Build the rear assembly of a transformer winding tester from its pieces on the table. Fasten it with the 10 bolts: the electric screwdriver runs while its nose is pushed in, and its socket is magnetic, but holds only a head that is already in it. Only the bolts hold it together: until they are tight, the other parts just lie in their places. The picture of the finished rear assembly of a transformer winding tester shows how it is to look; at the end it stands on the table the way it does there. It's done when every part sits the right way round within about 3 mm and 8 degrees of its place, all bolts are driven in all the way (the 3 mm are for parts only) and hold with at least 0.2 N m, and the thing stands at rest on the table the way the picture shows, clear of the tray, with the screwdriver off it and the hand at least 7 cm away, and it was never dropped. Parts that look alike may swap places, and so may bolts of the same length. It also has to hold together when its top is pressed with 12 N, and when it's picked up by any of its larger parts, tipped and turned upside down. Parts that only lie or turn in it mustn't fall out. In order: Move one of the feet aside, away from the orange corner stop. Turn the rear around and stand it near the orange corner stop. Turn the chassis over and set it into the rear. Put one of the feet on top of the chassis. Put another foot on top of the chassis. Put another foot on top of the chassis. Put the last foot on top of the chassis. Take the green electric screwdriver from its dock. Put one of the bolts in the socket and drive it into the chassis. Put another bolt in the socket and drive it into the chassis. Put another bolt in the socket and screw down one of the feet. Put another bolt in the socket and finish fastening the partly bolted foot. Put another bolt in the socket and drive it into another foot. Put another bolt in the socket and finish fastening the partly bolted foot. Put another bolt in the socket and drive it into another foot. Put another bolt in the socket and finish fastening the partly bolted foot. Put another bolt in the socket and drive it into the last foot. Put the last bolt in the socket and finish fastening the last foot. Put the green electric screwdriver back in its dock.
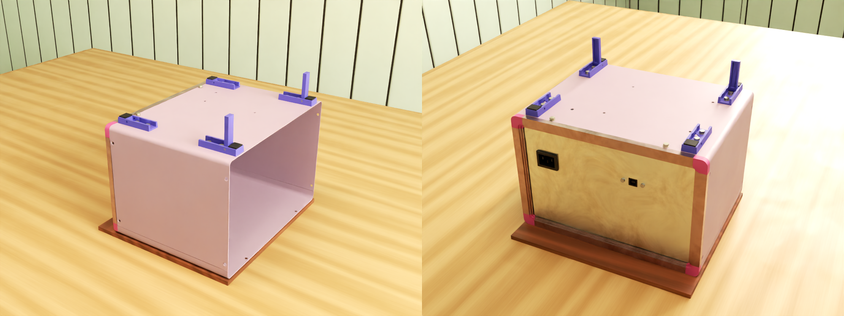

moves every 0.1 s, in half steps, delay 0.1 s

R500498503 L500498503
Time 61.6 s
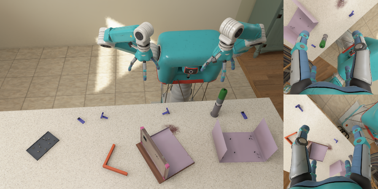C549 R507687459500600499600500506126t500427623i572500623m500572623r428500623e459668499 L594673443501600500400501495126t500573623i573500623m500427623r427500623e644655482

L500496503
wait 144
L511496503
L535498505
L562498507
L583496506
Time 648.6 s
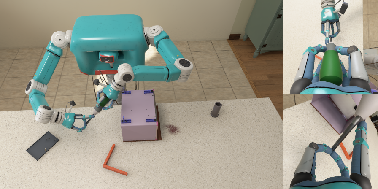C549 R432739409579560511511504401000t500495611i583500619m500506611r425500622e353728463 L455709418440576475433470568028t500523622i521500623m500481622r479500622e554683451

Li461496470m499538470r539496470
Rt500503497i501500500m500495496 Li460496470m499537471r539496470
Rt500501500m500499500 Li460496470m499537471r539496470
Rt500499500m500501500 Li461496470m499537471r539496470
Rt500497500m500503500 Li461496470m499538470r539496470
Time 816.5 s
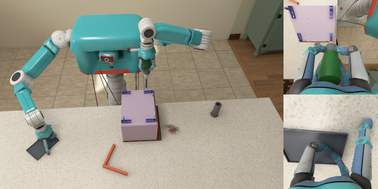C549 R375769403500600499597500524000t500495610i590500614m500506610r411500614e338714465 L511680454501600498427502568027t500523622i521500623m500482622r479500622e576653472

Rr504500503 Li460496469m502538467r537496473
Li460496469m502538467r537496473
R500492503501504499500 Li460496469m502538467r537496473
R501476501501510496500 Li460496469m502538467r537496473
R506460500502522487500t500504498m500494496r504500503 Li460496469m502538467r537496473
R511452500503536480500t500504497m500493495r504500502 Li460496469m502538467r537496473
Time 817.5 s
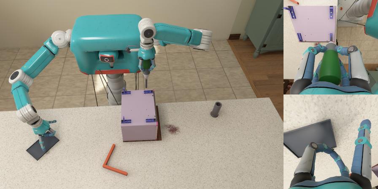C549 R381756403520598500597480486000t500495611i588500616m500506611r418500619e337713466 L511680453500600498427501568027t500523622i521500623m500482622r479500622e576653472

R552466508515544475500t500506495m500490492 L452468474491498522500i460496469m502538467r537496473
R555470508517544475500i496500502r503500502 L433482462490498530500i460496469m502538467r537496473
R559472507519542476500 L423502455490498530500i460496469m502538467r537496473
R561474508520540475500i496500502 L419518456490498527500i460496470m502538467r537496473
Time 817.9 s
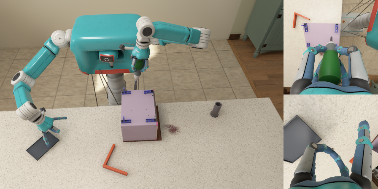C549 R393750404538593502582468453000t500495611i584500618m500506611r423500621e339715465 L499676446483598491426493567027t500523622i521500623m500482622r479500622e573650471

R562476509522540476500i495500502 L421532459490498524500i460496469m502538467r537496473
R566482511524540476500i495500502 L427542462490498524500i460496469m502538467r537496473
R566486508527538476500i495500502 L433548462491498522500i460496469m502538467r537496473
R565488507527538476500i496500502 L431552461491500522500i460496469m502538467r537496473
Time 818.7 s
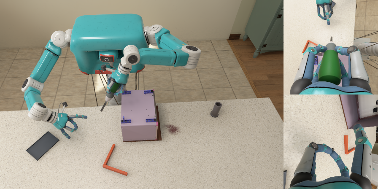C549 R420743407569572505531477408000t500495611i575500622m500506611r424500622e348726465 L468697428452585479430477567027t500523622i521500623m500482622r479500622e562666457

R534490506529526481500 L457550467493500518500i460496469m502538467r537496473
R524490505524520485500 L467538468493498515500i460496469m502538467r537496473
R517490503520516486500 L472522474496498510500i460496469m502538467r537496473
R513494502516512490500 L476506478499500504500i460496469m502538467r537496473
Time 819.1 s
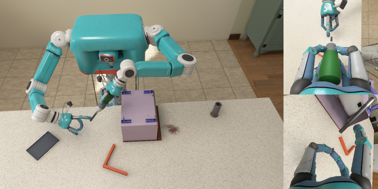C549 R427741408579561505511494401000t500495611i575500622m500506611r424500622e352730466 L459707420443578475432472568027t500523622i521500623m500482622r479500622e558677453

R506496503510506493500 L483496486i460496469m502538467r537496473
L493494496i460496469m502538467r537496473
R500496503 Li460496469m502538467r537496473
Li460496469m502538467r537496473
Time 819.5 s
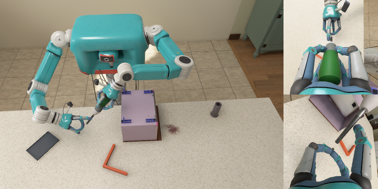C549 R429741408582558506507500400000t500495611i575500622m500506611r424500622e353732466 L456708417442578475433472568027t500523622i521500623m500482622r479500622e554679452

Li460496469m502538467r537496473
Li460496469m502538467r537496473
Li460496469m502538467r537496473
Li460496469m502538467r537496473
Li460496469m502538467r537496473
Li460496469m502538467r537496473
Li460496469m502538467r537496473
Li460496469m502538467r537496473
Li460496469m502538467r537496473
Li460496469m502538467r537496473
Li460496469m502538467r537496473
Li460496469m502538467r537496473
Li460496469m502538467r537496473
Li460496469m502538467r537496473
Li460496469m502538467r537496473
Li460496469m502538467r537496473
Li460496469m502538467r537496473
Li460496469m502538467r537496473
Li460496469m502538467r537496473
Li460496469m502538467r537496473
Li460496469m502538467r537496473
Li460496469m502538467r537496473
Li460496469m502538467r537496473
Li460496469m502538467r537496473
Li460496469m502538467r537496473
Li460496469m502538467r537496473
Lt500477487i460496469m502538467r537496473
Li460496469m502538467r537496473
Li460496469m502538467r537496473
Li460496469m502538467r537496473
Li460496469m502538467r537496473
Li460496469m502538467r537496473
Li460496469m502538467r537496473
Li460496469m502538467r537496473
R501498501500502500500 Li460496469m502538467r537496473
R506498503493510498500 Li460496469m502538467r537496473
R511496503485520496500 Li460496469m502538467r537496473
R514494503479526493500 Li460496469m502538467r537496473
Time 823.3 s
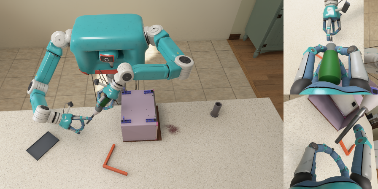C549 R429741407582558504506500400000t500495611i575500622m500506611r424500622e353733467 L456708417442578475433472568027t500523622i521500623m500482622r479500622e554679452

R514496503480526491500 Li460496469m502538467r537496473
R511494503486518494500 Li460496469m502538467r537496474
R508490503 Li460496469m502538467r537496474
R506490503t500506496 Li460496469m502538467r537496474
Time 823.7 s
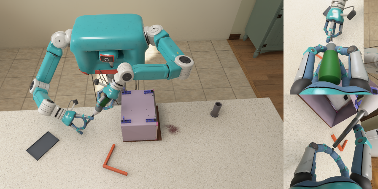C549 R432740407583552481487485402000t500495611i575500622m500506611r424500622e351738475 L456708417442578475433472568027t500523622i521500623m500482622r479500622e554679452

R504494504 Li460496468m502538466r537496473
R503494506 Li460496468m502538466r537496473
R503494506 Li460496469m502538467r537496473
Li460496469m502538468r537496473
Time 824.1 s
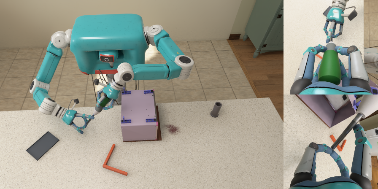C549 R433739407583552480486485402000t500495611i575500622m500506611r424500622e351738474 L456708417442578475433472568027t500523622i521500623m500482622r479500622e555678452

R500496506 Li460496469m502538468r537496473
R501496507 Li460496468m502538467r537496473
R501494507 Li460496469m502538467r537496474
Li460496469m502538467r537496473
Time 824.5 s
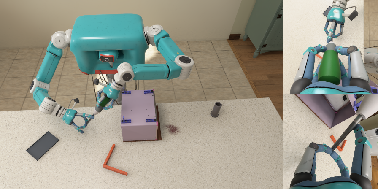C549 R433739408583552480486485402000t500495611i575500622m500506611r424500622e351739475 L456708417442578475433472568027t500523622i521500623m500482622r479500622e555678452

R503494506 Li460496469m502538467r537496473
R501494504 Li460496468m502538467r537496473
R503492503t500506495 Li460496469m502538468r537496474
R503490500 Li460496469m502538467r537496473
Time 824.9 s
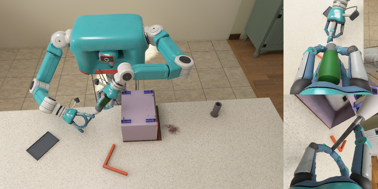C549 R433739409583552480486485402000t500495612i575500622m500506611r424500622e351739475 L456708417442578475433471568027t500523622i521500623m500482622r479500622e555678452

Li460496469m502538468r537496474
R504492501493510496500 Li460496469m502538468r537496474
R506494503485520493500 Li460496469m502538468r537496474
R504494504493508496500 Li460496468m502538468r537496473
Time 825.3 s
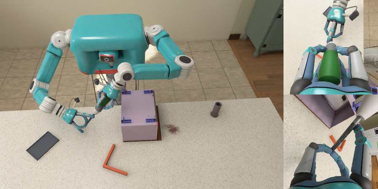C549 R433739408583551477483484403000t500495611i575500622m500506611r424500622e350739476 L456708417442578475433472568027t500523622i521500623m500482622r479500622e555678452

R503492503508486503500 Li460496468m502537468r537496473
R503492497518474507500 Li460496469m502538468r537496473
R501490499521472507500 Li460496469m502538468r537496473
R500492500515480504500 Li460496469m502538468r537496473
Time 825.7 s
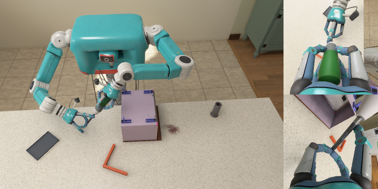C549 R433739408583553483488487402000t500495611i575500622m500506611r424500622e351738473 L456708417442578475432472568027t500523622i521500623m500482622r479500622e555678452

Li460496468m502538468r537496473
R500496503 Li460496469m502538468r537496474
Li460496469m502538468r537496473
Li460496469m502538468r537496474
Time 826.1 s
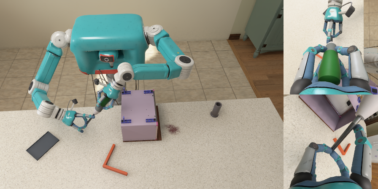C549 R433739408583556494497493400000t500495611i575500622m500506611r424500622e352734469 L456708417442578475432472568027t500523622i521500623m500482622r479500622e555678452

Li460496468m502538467r537496473
Li460496468m502538467r537495473
Li460496469m502538468r537495474
R500496500 Li460496469m502538468r537495473
R499498499 Li460496469m502538468r537495474
Li460496468m502538467r537495473
R499498501 Li460496468m502538467r537495473
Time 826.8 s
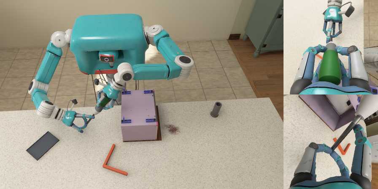C549 R433739408583555494497493400000t500495611i575500622m500506611r424500622e352734469 L456708417442578475433472568027t500523622i521500623m500482622r479500622e555678452

Li460496469m502538468r537495473
Li460496469m502538468r537495473
Li460496468m502538467r537495473
Li460496468m502538467r537495473
Li460496468m502538467r537495473
R499498501 Li460496469m502538468r537495473
R499500501 Li460496469m502538468r537495473
Rt500506494 Li460496468m502538467r537495473
Li460496468m502538467r537495473
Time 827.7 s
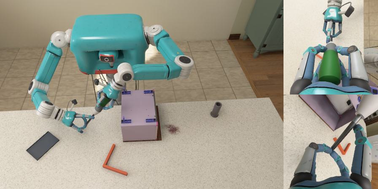C549 R433739408583555494497493400000t500495612i575500622m500506611r424500622e352735469 L456708417442578475433472568027t500523622i521500623m500482622r479500622e554679452

Li460496468m502538467r537495473
Li460496468m502538467r537495473
Li460496468m502538467r537495473
Li460496469m502538467r537495473
Li460496469m502538467r537495473
R500498503m500491493 Li460496468m502538467r537495473
Li460496468m502538467r537495473
R500498503 Li460496468m502538467r537495473
Li460496468m502538467r537495473
Li460496469m502538468r537495473
Li460496469m502538468r537495473
Li460496468m502538467r537495473
Li460496468m502538467r537495473
R499496504499498501500 Li460496468m502538467r537495473
R497498503 Li460496468m502538467r537495473
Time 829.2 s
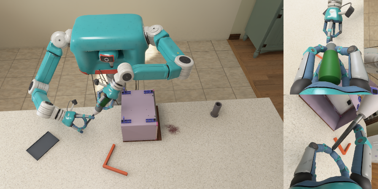C549 R433740408583555494497493400000t500495611i575500622m500506611r424500622e352735470 L456708417442578475433472568027t500523622i521500623m500482622r479500622e554679452

R492500500501496501500 Li460496468m502538467r537495473
R487502498504492501500 Li460496469m502538467r537495473
R486502500507490502500 Li460496469m502538467r537495473
R487500501507492502500 Li460496468m502538467r537495473
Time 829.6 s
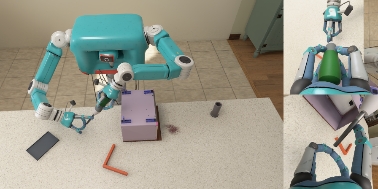C549 R431740408583556498501495400000t500495611i575500622m500506611r424500622e352734469 L456708417442578475433472568027t500523622i521500623m500482622r479500622e554679452

R490498501506492503500 Li460496468m502538467r537495473
R493498501506492503500 Li460496468m502538467r537495473
R496496501 Li460496469m502538467r537495473
Li460496469m502538467r537495473
